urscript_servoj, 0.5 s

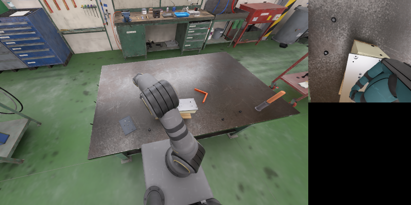R joints -42 30 -28 100 -15 71 -22, 396 18 997, -52 -76 -39, 45 14 -88, 0, tips 13 34 103, 15 43 104, 5 38 53. Torso joints 588. Base. Camera 12 145 1551, 58 -12 -81, -20 -98 0
servoj([-0.7260, 0.5199, -0.4843, 1.7388, -0.2637, 1.2476, -0.3925])
rq_move(255)
set_thumb([0.013, 0.034, 0.103])
set_index([0.015, 0.043, 0.104])
set_middle([0.005, 0.038, 0.053])
set_torso([0.588])
set_base([0.000, 0.000, 0.0000])

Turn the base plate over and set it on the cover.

servoj([-0.7505, 0.5941, -0.3586, 1.7791, -0.2999, 1.1511, -0.6053])
rq_move(238)
set_thumb([0.013, 0.027, 0.104])
set_index([0.013, 0.052, 0.106])
set_middle([0.005, 0.037, 0.062])
